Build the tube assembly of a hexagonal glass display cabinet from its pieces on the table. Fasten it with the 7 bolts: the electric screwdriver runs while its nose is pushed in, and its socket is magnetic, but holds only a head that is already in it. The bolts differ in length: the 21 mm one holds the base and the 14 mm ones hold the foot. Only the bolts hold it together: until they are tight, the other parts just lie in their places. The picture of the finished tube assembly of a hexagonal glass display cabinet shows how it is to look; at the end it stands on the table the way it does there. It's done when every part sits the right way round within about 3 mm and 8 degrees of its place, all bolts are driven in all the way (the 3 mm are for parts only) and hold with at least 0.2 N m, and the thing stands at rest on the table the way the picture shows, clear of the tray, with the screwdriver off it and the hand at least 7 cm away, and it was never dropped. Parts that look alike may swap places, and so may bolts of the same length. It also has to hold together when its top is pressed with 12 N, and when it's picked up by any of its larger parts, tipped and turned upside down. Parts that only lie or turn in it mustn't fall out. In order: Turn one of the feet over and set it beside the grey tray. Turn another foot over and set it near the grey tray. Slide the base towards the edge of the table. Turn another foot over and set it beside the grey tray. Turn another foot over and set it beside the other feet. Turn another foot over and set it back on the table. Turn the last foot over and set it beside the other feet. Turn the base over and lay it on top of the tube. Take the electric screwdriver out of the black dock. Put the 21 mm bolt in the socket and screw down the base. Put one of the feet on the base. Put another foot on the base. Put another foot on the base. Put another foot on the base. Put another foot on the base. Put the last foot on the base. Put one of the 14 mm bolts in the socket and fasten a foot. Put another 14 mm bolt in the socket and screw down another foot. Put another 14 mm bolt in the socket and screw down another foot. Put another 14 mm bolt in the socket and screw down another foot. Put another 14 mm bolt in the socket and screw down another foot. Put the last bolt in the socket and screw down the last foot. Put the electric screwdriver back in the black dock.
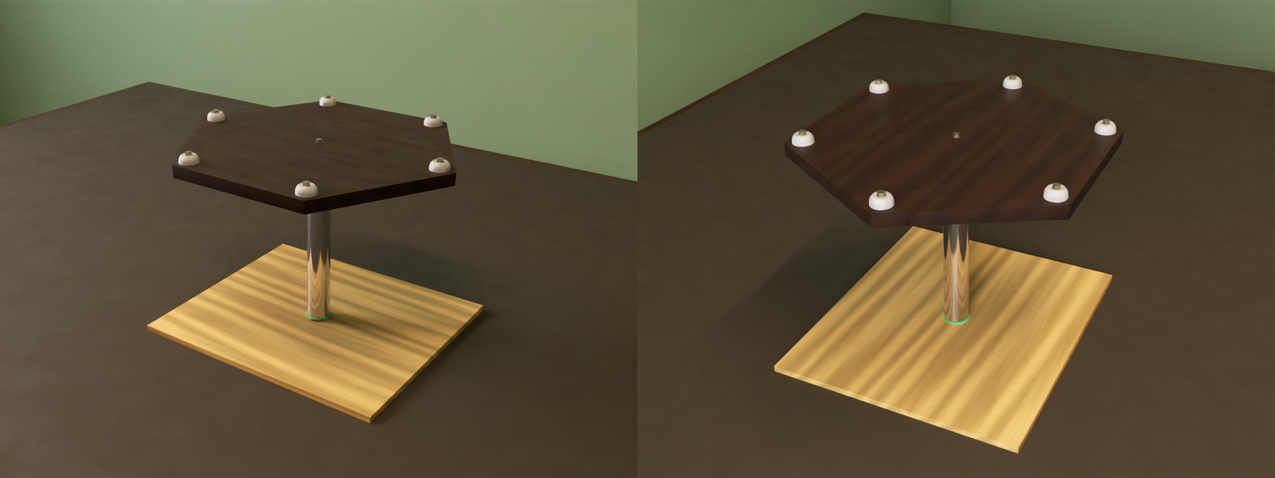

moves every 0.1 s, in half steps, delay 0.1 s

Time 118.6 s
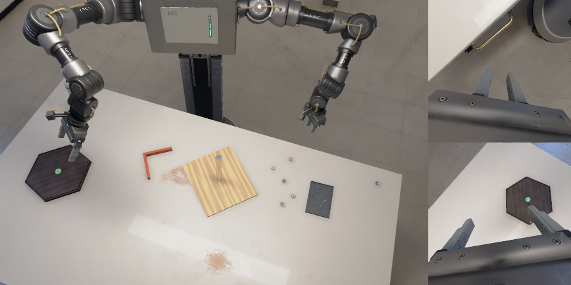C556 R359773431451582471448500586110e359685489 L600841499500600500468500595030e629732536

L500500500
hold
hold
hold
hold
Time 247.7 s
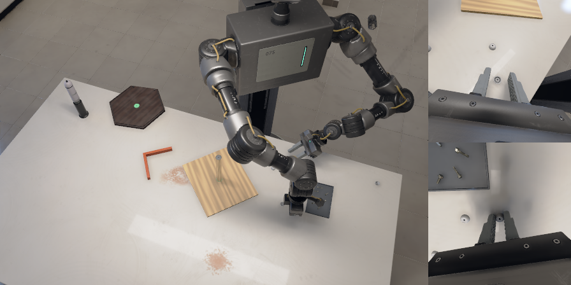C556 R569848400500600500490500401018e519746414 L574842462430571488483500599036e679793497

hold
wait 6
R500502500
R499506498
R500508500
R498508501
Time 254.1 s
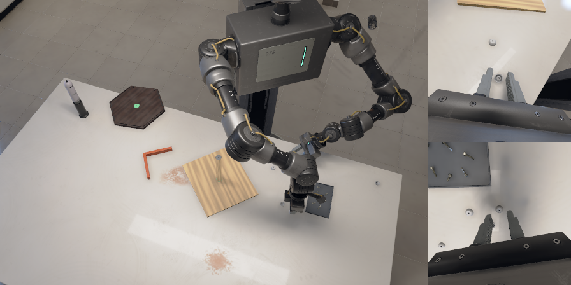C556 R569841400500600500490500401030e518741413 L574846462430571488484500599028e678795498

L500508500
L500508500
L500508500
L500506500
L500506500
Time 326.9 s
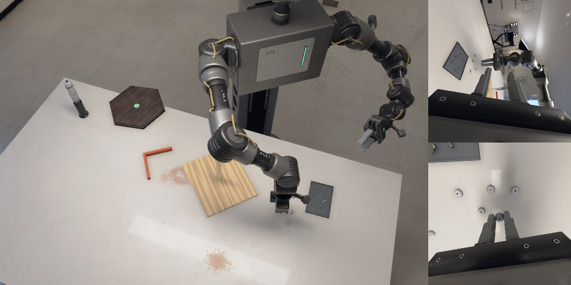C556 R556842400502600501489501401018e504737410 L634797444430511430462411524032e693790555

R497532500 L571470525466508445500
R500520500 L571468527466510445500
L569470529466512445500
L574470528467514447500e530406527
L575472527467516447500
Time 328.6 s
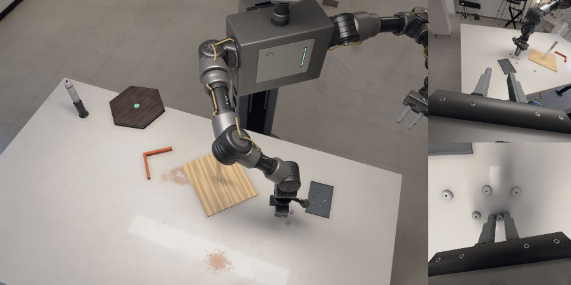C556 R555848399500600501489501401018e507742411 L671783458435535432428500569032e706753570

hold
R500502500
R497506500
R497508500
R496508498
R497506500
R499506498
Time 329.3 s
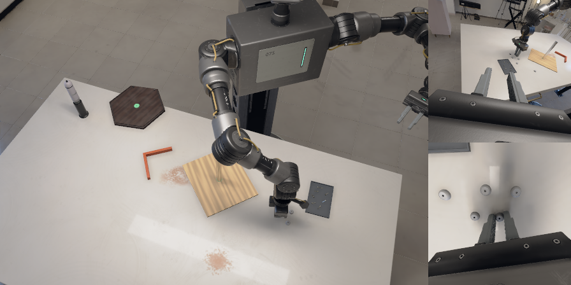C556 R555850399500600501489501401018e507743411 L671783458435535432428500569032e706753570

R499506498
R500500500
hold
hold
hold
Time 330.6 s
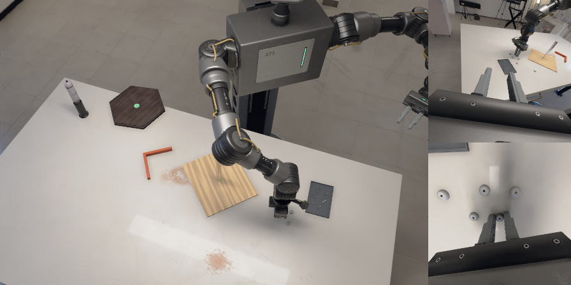C556 R555850399500600501489501401025e507743411 L671783458435535432428500569032e706753570

hold
R500490500
R500476500
R500460500
R498454501
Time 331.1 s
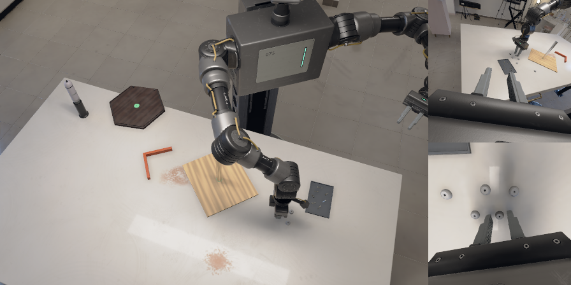C556 R555847399500600501489501401030e507742411 L671783458435535432428500569032e706753570

R497464500
hold
hold
hold
R500500500
hold
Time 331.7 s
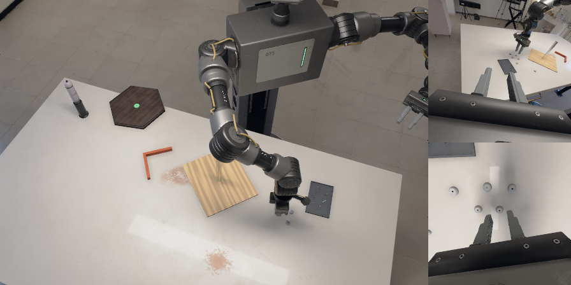C556 R555841399500600501489501401030e505737410 L671783458435535432428500569032e706753570

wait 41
R500498500500500500514
R500490500
R498478501499500498500
R495458504497500493500
R491442508496502485500
R480422514496506473500
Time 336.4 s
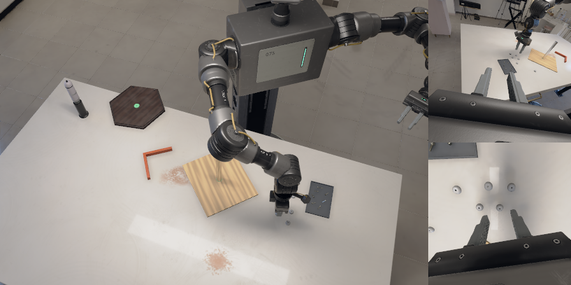C556 R555837399502600500489500401044e503734410 L671783458435535432428500569032e706753570

R472408520493508462500
R468400524491508454500
R465398526491508448500
R463400527493508447500e324490552
R461400529493508447500
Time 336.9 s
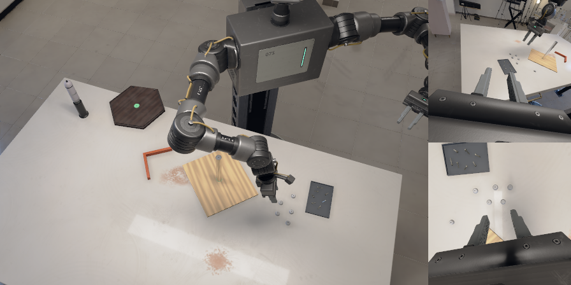C556 R548814404534594491483497402044e468725413 L671783458435535432428500569032e706753570

R464408529494508451500
R469420525495506458500
R478442518496504470500
R486462511499502480500
R494482505501500489500
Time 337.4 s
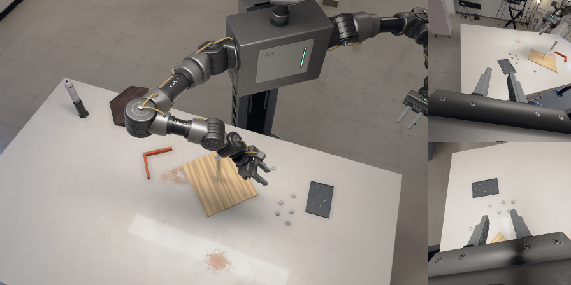C556 R540793410565574483476499403044e435728430 L671783458435535432428500569032e706754570

hold
hold
hold
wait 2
R500498500
hold
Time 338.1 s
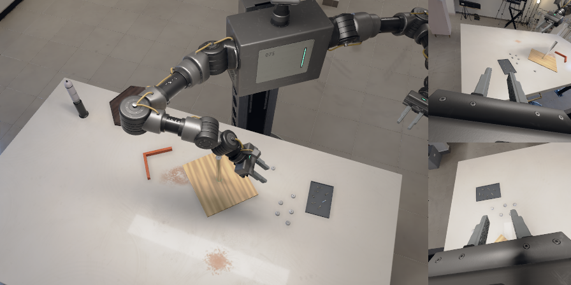C556 R539791411569571483476500403044e431729432 L671783458435535432428500569032e706754570

hold
B500500498
R496500501500502500500 L496500495 B500500494
R486500501500504500500 L491500489500502500500 B500500487
R476500502500504500500 L485498479500506500500 B500500479
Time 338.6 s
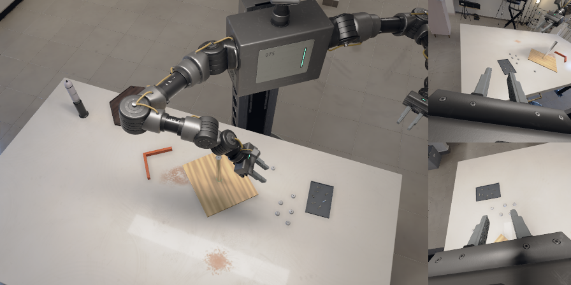C556 R538790411568571483475501403044e430729433 L671783457435535433428500570032e706754568

R471502503500506500500 L480498475500506500500e517446463 B500500473
R471502503500506500500 L479500474500506500500 B500500467
R473502504500506500500 L480500478500506500500e515426455 B500500461
R474500506500506500500 L481502479500506500500e509432451 B500500456
R475498507500506500500 L478500479500506500500e504448451 B500500450
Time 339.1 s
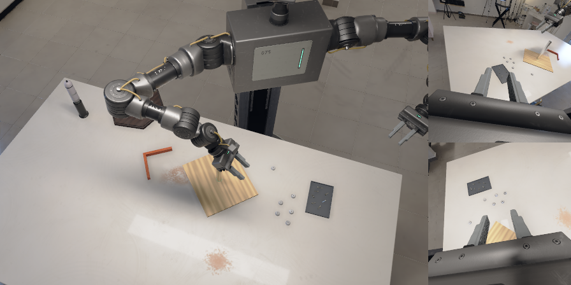C556 R518791414565571472460501408044e415729453 L656783439425535444440500580032e711740541

R475498507500506500500e483498524 L479498481500506500500e500464456 B500500445
R476500509500506500500 L479502484502506499500 B500500440
R479498509 L482510491503504497500e495482465 B500500435
R482502512500504500500 L482512494503504497500e494498474 B500500432
R483500511500504500500 L482506494503504497500 B500500429
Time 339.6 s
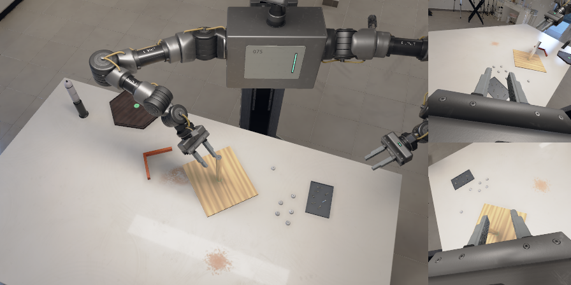C556 R489790426556571457439500421044e396730491 L629783417414536464462499592032e706730495

R486500511500504500500 L484502493502504499500e494500479 B500500425
R488500510500504500500 L485500494 B500500423
R489500509 L487502497500502500500e496504488 B500500421
R492500509500502500500 L489500499500502500500 B500500418
R493500508500502500500 L489500499500502500500 B500500416
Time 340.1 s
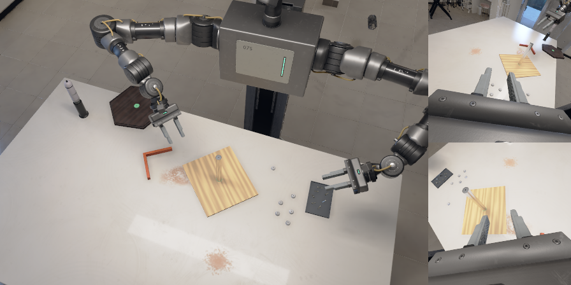C556 R454791454538571441416501446044e388731543 L582785397407537496495498600032e684730448

R495500507 L492498499500502500500e495504494 B500500417
L494496499 B500500418
R500498503 L499496498498500501500 B500500416
R501498502 L499494498 B500500418
R502500499 L503500500 B500500420
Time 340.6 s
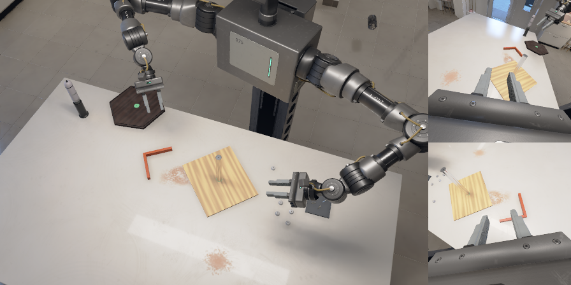C556 R431791490517571431403501477044e399731596 L534784395411537527529498596032e646730409

R503500495 L507502499 B500500422
R502500493 L509500498500498500500 B500500424
R502500490500498500500 L510496497 B500500428
R501500489 L512496496501496502500 B500500431
R501500486500496500500 L513496494500496503500e515500506 B500500435
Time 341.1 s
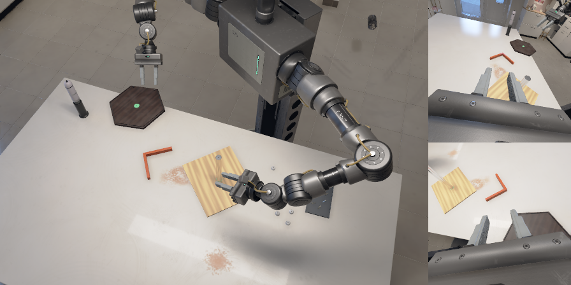C556 R422791526496571429400501506044e421731636 L493784405423537551555499584032e606731387

R503500485 L512494493500496503500 B500500440
R503500482500496500500 L512492490501496504500 B500500444
R501500482500496500500 L517496489500496503500 B500500449
R498498478501494502500 L520498486501496502500 B500500455
R498498476501494502500 L523498484500494500500 B500500461
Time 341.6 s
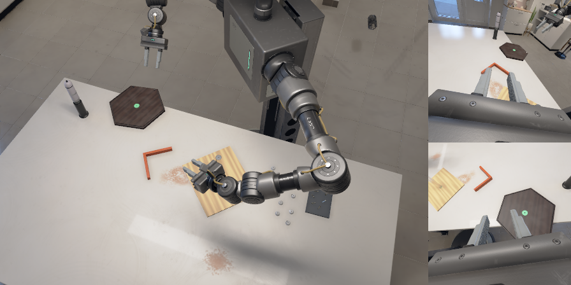C556 R422791552482571432403501525044e443729660 L467783419433535566570500571032e575732379

R497500474500494500500 L525500483500494500500 B500500466
R497500474 L525500483500494500500 B500500473
R497500474500494500500 L523500481500494500500e542534510 B500500479
R496498473500494500500 L523500481500494500500e544546510 B500500485
R496498473500494500500e477494478 L525500480500494500500e544554513 B500500492
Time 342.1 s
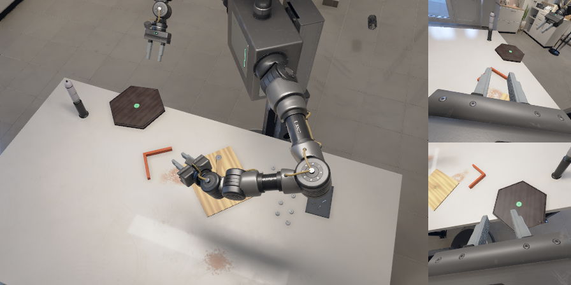C556 R423791561477571433405500532044e452729667 L459783425438535570575500566032e566738378

R497498471500494500500 L526498479500494500500
R499500473500494500500 L525498483
R498502481500496500500 L518506488500496500500e526542513
R497498490 L509500495e513540510
hold
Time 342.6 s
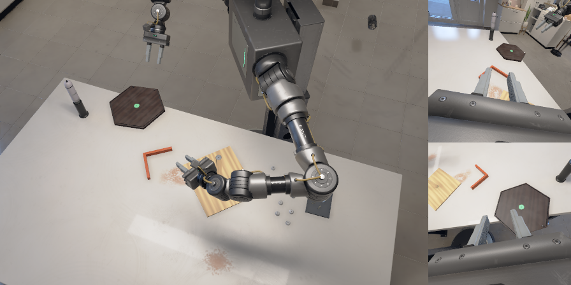C556 R423791556480571433404500529044e449728663 L463783422436535568573500569032e573750381

R500500500
hold
hold
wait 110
R497500500 L501500502500502500540
R490500500497504497500 L508498507496504498540
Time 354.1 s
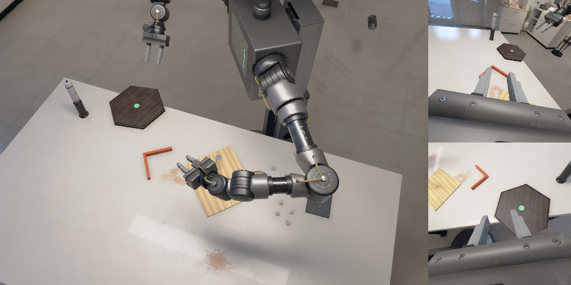C556 R423791556480571432404500529044e449728663 L464783422435535568572500569032e574753382

R476498502492508493500 L517496512490510498540
R457498504483514485500 L530494522483518495540
R438498506475518479500 L544490532478526492540
R421502510468526470500 L558486540471536490540
R412504512461530465500 L568484546467546488530
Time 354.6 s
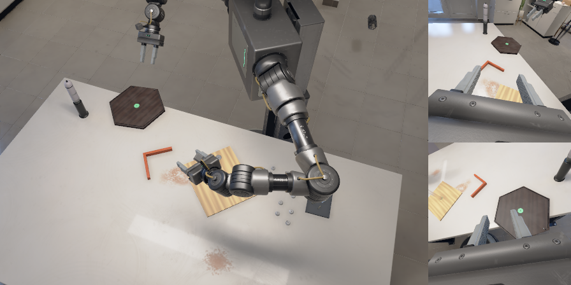C556 R415790556480566427408512536044e450731664 L469782426444544571580505560080e573751381

R420510513459530461500 L576484549467550488500
R433516516460528460500 L577484551469552487500
R449520520460524457500 L578482552470554485500
R460526524460522457500 L577482551473554486500
R471534528460520457500e511548504 L567484541480548488500
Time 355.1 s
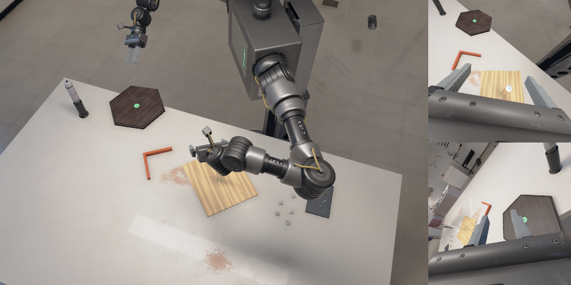C556 R396793560480545413430555545044e451742665 L488778438480567571598507521110e565737378

R482542532459518456500 L554486531484540490500
R495548535459514453500 L538488521491528492500
R507554538459512453500 L524492514493518495500
R524562542461510452500 L512498508497510497500
R536566545461506452500
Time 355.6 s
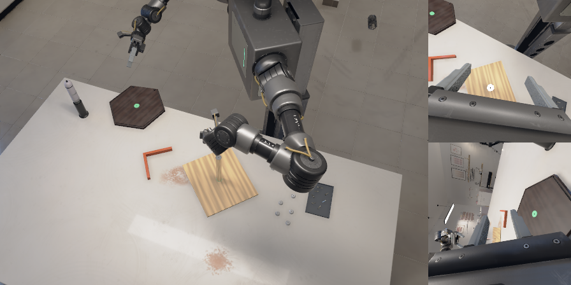C556 R393804568481521404465590527044e455756666 L499774445505577564600501491110e556724378

R540560543466504458500
R536550535472502466500
R524534524480502478500
R516522513487500487500
R508512504
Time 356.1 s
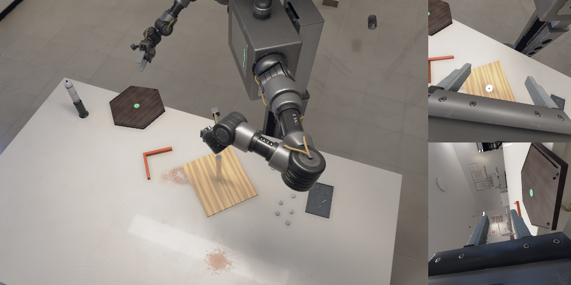C556 R401817578481502402497600502044e463772667 L500774446507577563599500489110e556723378

R503504500499500498500
hold
hold
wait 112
R500502500
R500508500
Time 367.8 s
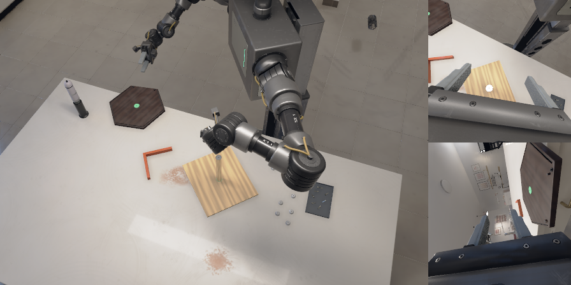C556 R402819578481500402500600500044e464773666 L500775446507577564599500489110e556723378

R500518500
R500534500
R502550499
R500568497
R498578494
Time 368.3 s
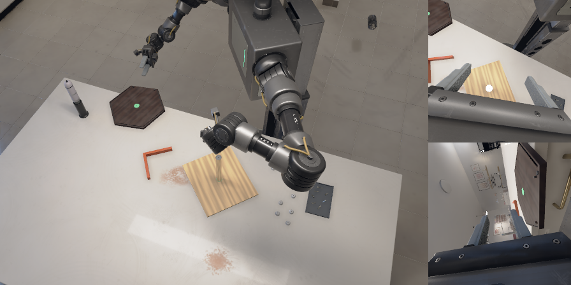C556 R402827578481500402500600500044e463778663 L500774446507577564599500489110e556723378

R499580493
R499576493
R498562488
R498548481
R494530474
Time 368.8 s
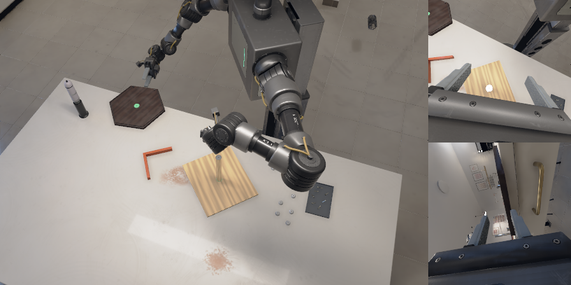C556 R401845576481500402500600500044e464792652 L500774446507577564599500489110e556723378

R494518467
R491508461
R492504458
R492504455
R492502458
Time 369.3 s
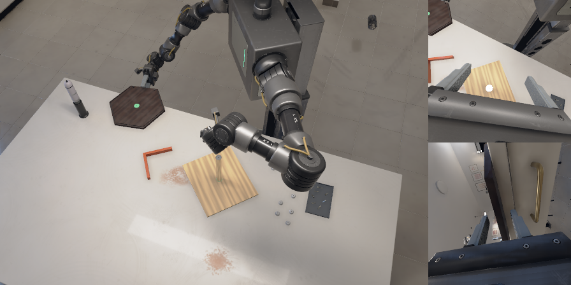C556 R400848567481500402500600500044e462797644 L500775446507577564599500489110e556723378

R493500459
R494500467
R496500475
R496500485
hold
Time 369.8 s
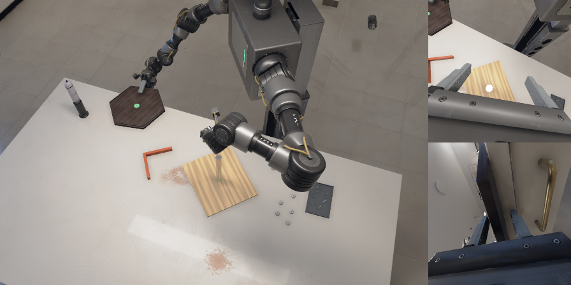C556 R398848559481500402500600500044e459798639 L500775446507577564599500489110e556723378

hold
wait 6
R500500500500500500460
R502500499500500500460
R502500499500500500460
R500500500500500500469
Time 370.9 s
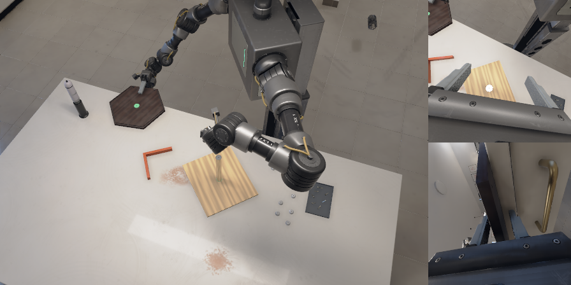C556 R398848558481500402500600500031e459798638 L500775446507577564599500489110e556723378

hold
hold
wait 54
R500498500
R500494500
R498486501
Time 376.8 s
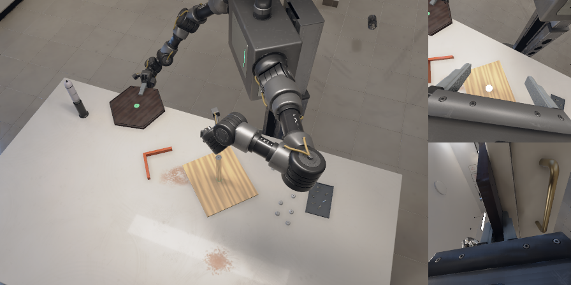C556 R398848558481500402500600500013e459798639 L500775446507577564599500489110e556723378

R498476501
R500464500497500500500
R505454496496498498500
R505446491494498492500e487468526
R508442481493500485500
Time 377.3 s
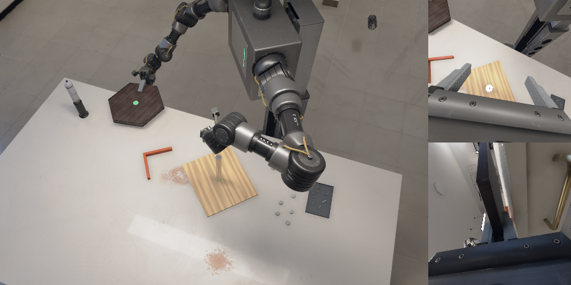C556 R398841558481501402502600501013e458793644 L500774446507577564599500489110e555723378

R510438468491500476500
R514436460490498469500
R519436451489498460500
R522434444488498453500
R525434439487498449500
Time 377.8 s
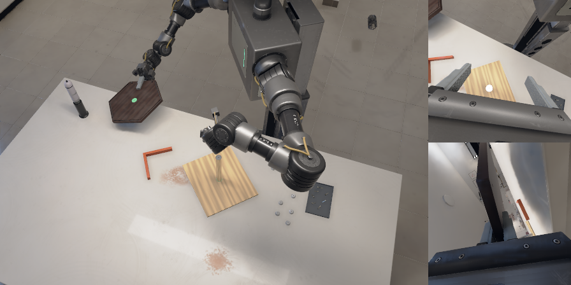C556 R401827548481501402528596496013e455785650 L500774446507577564599500489110e556723378

R525434436487498449500
R527434435487498449500
R527434437487498449500
R525434439487498449500
R525432439486498447500
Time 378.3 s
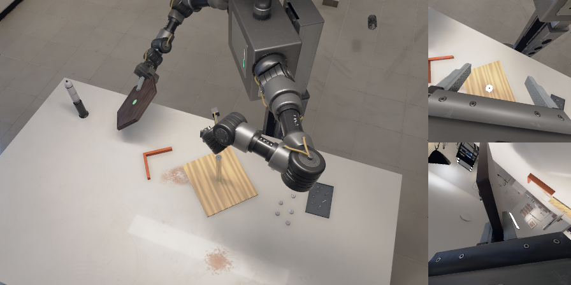C556 R406813534482501402564576489013e453782649 L500775446507577564599500489110e556723378

R523432440486498447500e482494478
R525434439487498446500
R526438440489498448500
R528444442487498449500
R534454447487498449500
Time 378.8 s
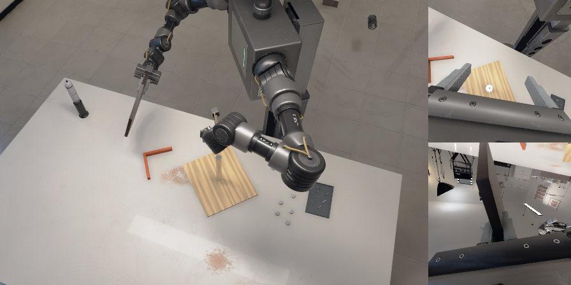C556 R413796517483501401593532484013e448781644 L500775445507577564599500489110e555723378

R539464450487498446500
R544474456489498448500
R551486459489498448500
R554494462489498448500
R558496464489498448500e506528472
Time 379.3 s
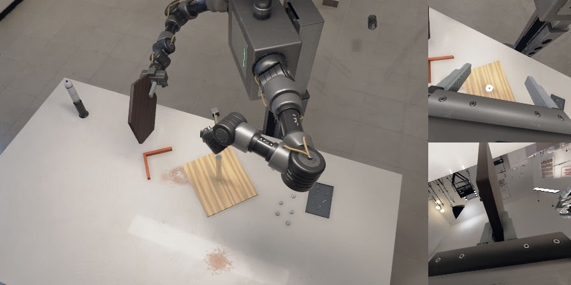C556 R424789505484501401598486484013e447785636 L500775445507577564599500489110e555723378

R559498465489498448500
R556498465489496448500
R555498466489496448500
R554496464489498448500
R555498463489498448500
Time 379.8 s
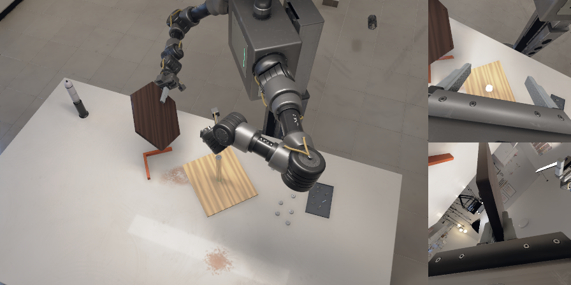C556 R437790496486500401580442488013e449792629 L500775445507577564599500489110e556723378

R557498462489498448500
R555498463490498446500e513532459
R555498463490498446500
R557500462490496446500
R557500462490496449500
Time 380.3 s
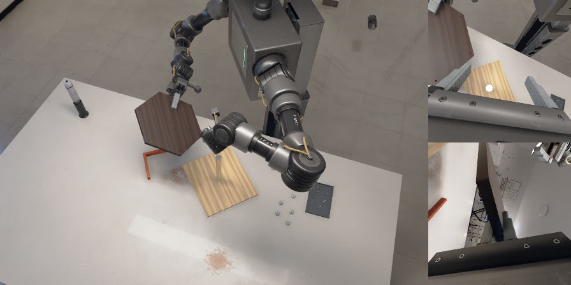C556 R451790486487500401544410494013e452801618 L500775445507577564599500489110e556723378

R558498461492498452500
R563498457493498457500
R570498453492498465500
R575500450493498472500
R583502446495496481500
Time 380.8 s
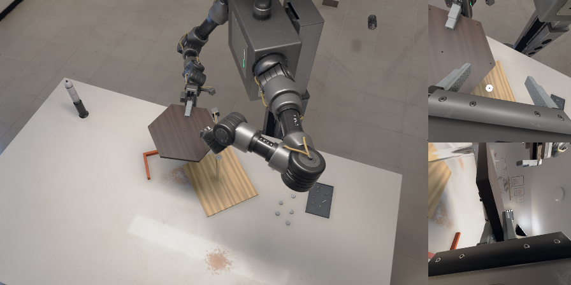C556 R467790475488500401508400499013e461811605 L500775445507577564599500489110e556723378

R588502444494496489500e560536428
R590502446
R588502447497498500500
R580508453
R568512463497496500500
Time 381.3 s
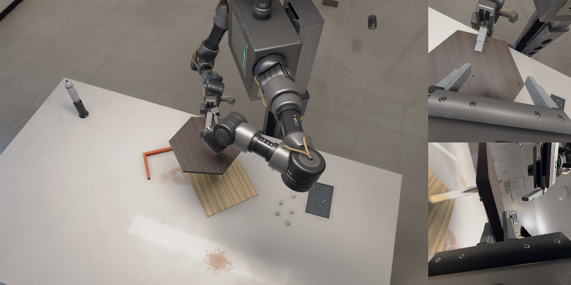C556 R488792461490500401501400500013e477820587 L500775445507577564599500489110e555723378

R548518474
R532520482
R518522491
R509520498
R501514502
